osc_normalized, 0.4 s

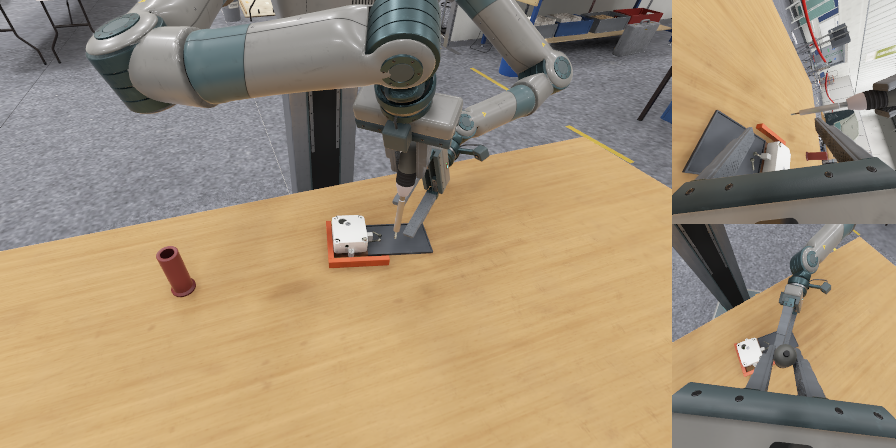R 571 -42 262, -36 35 -87, 71 71 0, 32. L 530 -2 100, 57 -74 -36, 10 -38 92, 112. Base. Camera 994 -313 589, -69 23 -69, 32 95 0

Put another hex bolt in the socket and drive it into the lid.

[0.000, 0.000, 0.000, 0.000, 0.000, 0.000, 0.65, -0.021, 0.018, -0.016, -0.306, 0.656, 0.225, -0.76, 0.000, 0.000, 0.000]
